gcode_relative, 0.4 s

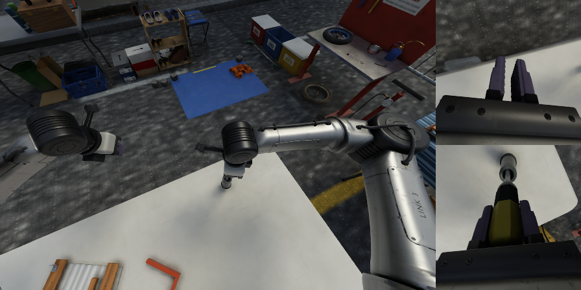R 381 -46 225, 0 1 -100, 100 -9 -1, 32. L 432 330 261, 26 0 -97, 0 -100 0, 13. Base. Head 0 62. Camera 224 0 683, 47 0 -88, 0 -100 0

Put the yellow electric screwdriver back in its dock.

T1 G91 G1 X0.4 Y-0.2 Z-36.5 A0.0 B0.0 C0.0 S0.2
